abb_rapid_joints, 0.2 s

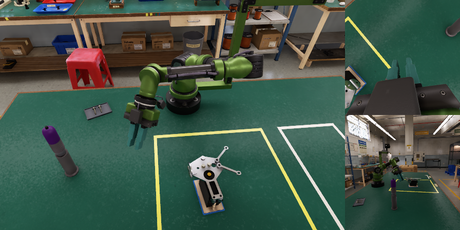R joints -42 69 -105 129 71 83 -87, 361 -205 154, 48 -31 -82, -54 -84 0, 19. Camera 801 -128 683, -73 7 -68, 9 100 0
MoveAbsJ [-41.9,68.9,-105.1,129.4,71.0,83.0,-87.4], vmax, fine, tool0;
g_MoveTo 18.5;

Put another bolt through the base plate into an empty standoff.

MoveAbsJ [-33.0,69.8,-104.5,123.6,61.3,84.9,-74.4], vmax, fine, tool0;
